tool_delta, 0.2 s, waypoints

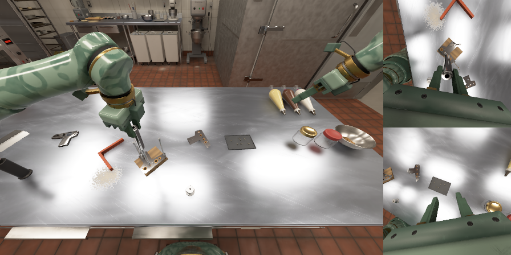R 395 262 403, -32 88 34, 80 6 60, 42. L -180 294 271, -10 99 10, 24 -8 97, 24. Base. Head 0 46. Camera 570, 0 72 69, 100 0 0

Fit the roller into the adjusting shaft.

R500499500 L507504503504493500476 B500500500 E495502
